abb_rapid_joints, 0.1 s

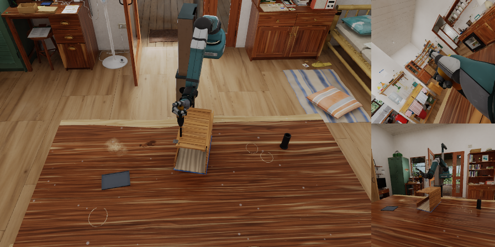R joints 96 61 81 -57 90, 16 -792 391, 52 -85 8, -85 -52 5, 0, tips 69 92 79, 22 34 72, 5 30 63. Torso joints 756. Base. Camera 158 -1765 1282, -11 72 -69, 99 15 1
MoveAbsJ [95.6,61.1,80.9,-57.4,90.2], vmax, fine, tool0;
g_MoveTo 0.0;
Set_thumb [69.4,92.5,79.2];
Set_index [21.5,34.2,71.7];
Set_middle [5.1,29.9,63.0];
Set_torso [756.1];
Set_base [0.0,0.0,0.0];

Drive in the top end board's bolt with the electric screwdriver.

MoveAbsJ [95.6,60.6,81.2,-57.6,90.3], vmax, fine, tool0;
Set_thumb [64.1,95.6,79.5];
Set_index [22.1,35.7,64.3];
Set_middle [5.1,34.2,57.3];
